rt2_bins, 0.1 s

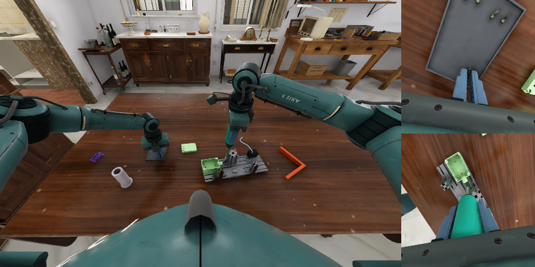R 446 -113 215, 0 1 -100, 100 -9 0, 36. L 506 200 18, -1 1 -100, 25 -97 -1, 7. Base. Head 0 45. Camera 111 0 563, 71 0 -71, 0 -100 0

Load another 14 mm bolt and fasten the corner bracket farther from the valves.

0 128 128 128 128 128 128 254 128 128 127 128 128 128 236 128 128 128 128 128
